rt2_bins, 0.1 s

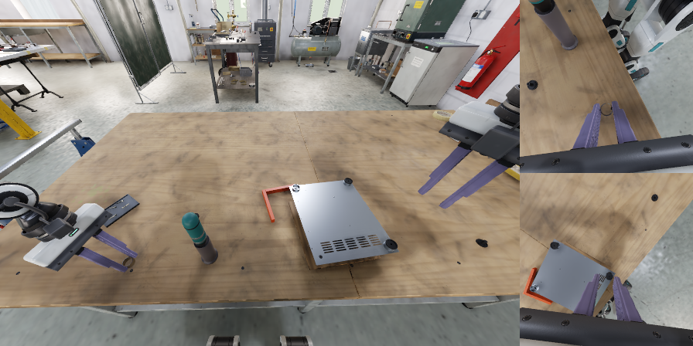R 370 -362 253, 0 0 -100, -87 -50 0, 29. L 311 355 46, -8 -33 -94, -97 25 -1, 24. Base. Head 0 45. Camera 151 0 535, 71 0 -71, 0 -100 0

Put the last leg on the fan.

0 128 116 122 128 128 128 203 128 122 146 128 128 128 255 128 128 128 128 128
